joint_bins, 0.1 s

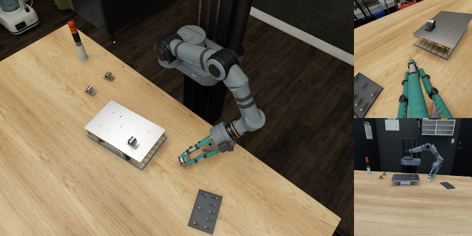R joints -6 -81 63 79 -80 96 86, 462 330 62, 73 -43 -52, -21 -88 44, 35. Torso joints 660. Base. Camera 863 641 1080, -42 -38 -83, -67 74 0

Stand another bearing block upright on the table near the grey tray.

128 128 129 127 128 128 128 63 128 128 128 128
